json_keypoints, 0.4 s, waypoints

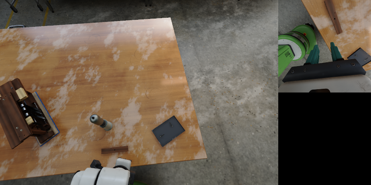R 385 238 100, 1 0 -100, 99 14 1, 39. Base. Head 20 68. Camera 495 215 705, 35 13 -93, 34 -94 0
{"arm": {"points": [384.4, 238.5, 220.1, 356.1, 233.9, 99.9, 414.7, 242.3, 100.3]}, "base": [0.0, 0.0, 0.000], "head": [0.349, 1.188]}

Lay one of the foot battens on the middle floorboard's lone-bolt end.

{"arm": {"points": [337.8, 266.3, 176.1, 312.0, 253.7, 55.8, 365.7, 278.5, 56.3]}, "base": [0.0, -0.1, 0.000]}
